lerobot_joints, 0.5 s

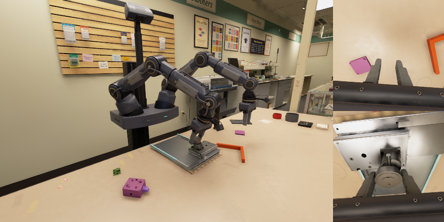R joints -21 74 -10 53 -3 80 19, 529 -17 840, -38 -2 -93, 3 -100 0, 52. L joints -4 60 -32 58 8 62 166, 617 320 874, -1 0 -100, 4 -100 0, 30. Torso joints 530. Base. Camera 995 -544 1163, -78 58 -24, 61 79 -4
{"right_j1.pos": -20.9, "right_j2.pos": 74.3, "right_j3.pos": -9.8, "right_j4.pos": 53.1, "right_j5.pos": -2.9, "right_j6.pos": 80.0, "right_j7.pos": 19.2, "right_grip.pos": 47, "left_j1.pos": -3.6, "left_j2.pos": 59.8, "left_j3.pos": -31.8, "left_j4.pos": 58.2, "left_j5.pos": 8.5, "left_j6.pos": 61.8, "left_j7.pos": 165.8, "left_grip.pos": 27, "t1.pos": 530.0, "forward.pos": 0.0, "left.pos": 0.0, "turn_left.pos": 0.0}

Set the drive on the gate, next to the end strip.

{"right_j1.pos": -20.8, "right_j2.pos": 74.7, "right_j3.pos": -9.8, "right_j4.pos": 53.0, "right_j5.pos": -2.9, "right_j6.pos": 79.7, "right_j7.pos": 19.3, "right_grip.pos": 38, "left_j1.pos": -3.5, "left_j2.pos": 59.9, "left_j3.pos": -31.7, "left_j4.pos": 58.1, "left_j5.pos": 8.5, "left_j6.pos": 61.9, "left_j7.pos": 165.8, "left_grip.pos": 27, "t1.pos": 529.9, "forward.pos": 0.1, "left.pos": 0.2, "turn_left.pos": 0.0}
